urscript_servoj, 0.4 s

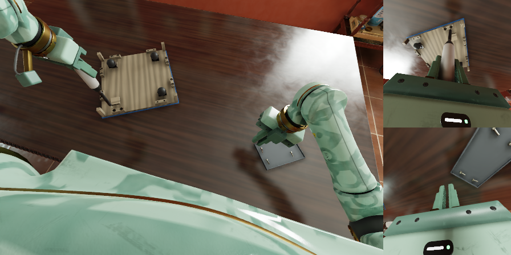R joints 30 25 -34 114 105 -139 -61, 386 -130 825, -11 24 -96, -28 -94 -21, 9. L joints 51 98 -48 135 101 -81 65, 376 396 979, 31 0 -95, 0 100 0, 30. Torso joints 307. Base. Camera 137 19 1322, 42 13 -90, 29 -96 0
servoj([0.5309, 0.4427, -0.6018, 1.9851, 1.8309, -2.4255, -1.0652]) # right
rq_move(235) # right
servoj([0.8821, 1.7137, -0.8325, 2.3556, 1.7687, -1.4070, 1.1408]) # left
rq_move(186) # left
set_torso([0.307])
set_base([0.000, 0.000, 0.0000])

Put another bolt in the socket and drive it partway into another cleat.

servoj([0.5383, 0.5230, -0.7109, 2.0513, 1.7246, -2.4478, -1.5902]) # right
rq_move(233) # right
servoj([0.8848, 1.7095, -0.8245, 2.3563, 1.7780, -1.4204, 1.1473]) # left
rq_move(255) # left
